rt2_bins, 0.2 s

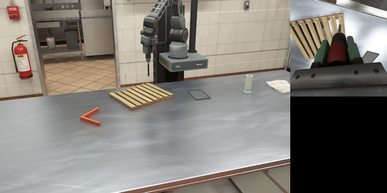R 293 -304 255, -15 -7 -99, -40 92 -1, 36. Base. Camera 1879 -715 638, -89 22 -40, 25 97 -2

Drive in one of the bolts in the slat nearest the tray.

0 120 124 111 127 127 123 184 128 128 128
